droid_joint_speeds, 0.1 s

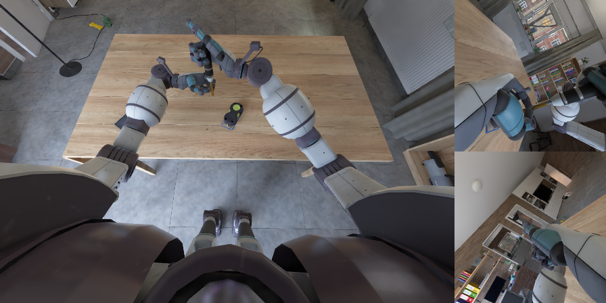R joints 38 22 -39 109 96 -36 40, 558 168 1154, -42 90 6, 91 42 -1, 0, tips 85 117 98, 32 50 83, 7 47 76. L joints 37 25 -21 73 117 -91 12, 596 106 971, -73 -68 5, -66 73 20, 0, tips 25 -49 133, 28 -65 135, 9 -54 87. Torso joints 550. Base. Camera 109 3 1504, 36 2 -93, 6 -100 0

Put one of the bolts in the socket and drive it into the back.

[0.00, 0.00, 0.00, 0.00, 0.00, 0.00, 0.00, 1.00, 0.000, 0.000, 0.000, 0.000, 0.000, 0.000, 0.000, 0.000, 0.000, -0.02, 0.00, 0.00, -0.01, -0.01, 0.00, -0.03, 1.00, 0.000, 0.000, 0.000, 0.000, 0.000, 0.000, 0.000, 0.000, 0.000, 0.000, 0.000, 0.000, 0.00]
